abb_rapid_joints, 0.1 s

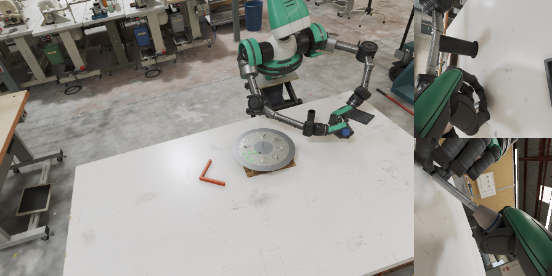R joints 62 8 -40 58 107 -41 -112, 703 83 45, 62 53 -58, -17 82 55, 0, tips 35 64 103, 20 37 69, 6 36 69, -9 32 64, -21 30 62. L joints 91 51 -92 93 121 -46 -105, 569 99 1, 47 -24 -85, 46 89 0, 0, tips 17 -39 106, 20 -52 107, 7 -45 63, -10 -43 57, -22 -42 51. Torso joints 149. Base. Camera 1561 -770 1064, -75 12 -66, 26 96 -13
T_ROB_R: MoveAbsJ [62.2,8.5,-40.3,57.6,107.5,-40.7,-112.2], vmax, fine, tool0;
T_ROB_R: g_MoveTo 0.0;
T_ROB_R: Set_thumb [35.2,63.9,102.6];
T_ROB_R: Set_index [20.0,37.3,68.8];
T_ROB_R: Set_middle [5.5,36.2,68.7];
T_ROB_R: Set_ring [-9.2,31.6,64.3];
T_ROB_R: Set_little [-21.5,30.1,61.9];
T_ROB_L: MoveAbsJ [91.4,51.2,-92.0,93.1,121.2,-45.9,-105.3], vmax, fine, tool0;
T_ROB_L: g_MoveTo 0.0;
T_ROB_L: Set_thumb [17.3,-39.4,105.9];
T_ROB_L: Set_index [20.3,-51.6,107.4];
T_ROB_L: Set_middle [6.9,-44.6,63.3];
T_ROB_L: Set_ring [-9.8,-42.8,56.6];
T_ROB_L: Set_little [-22.0,-41.8,51.2];
Set_torso [148.7];
Set_base [0.0,0.0,0.0];

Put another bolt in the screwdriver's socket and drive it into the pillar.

T_ROB_R: MoveAbsJ [62.4,8.7,-40.6,57.8,107.3,-40.7,-111.6], vmax, fine, tool0;
T_ROB_R: Set_thumb [34.2,65.9,101.7];
T_ROB_R: Set_index [21.2,43.9,55.9];
T_ROB_R: Set_middle [5.7,42.2,56.7];
T_ROB_R: Set_ring [-11.0,41.5,54.3];
T_ROB_R: Set_little [-20.8,39.1,48.1];
T_ROB_L: MoveAbsJ [91.2,51.3,-92.1,93.3,121.0,-45.7,-105.4], vmax, fine, tool0;
T_ROB_L: Set_thumb [17.3,-36.4,105.9];
T_ROB_L: Set_index [20.3,-53.6,107.4];
T_ROB_L: Set_middle [6.9,-44.7,63.7];
T_ROB_L: Set_ring [-9.8,-42.9,56.4];
T_ROB_L: Set_little [-21.8,-41.4,51.6];
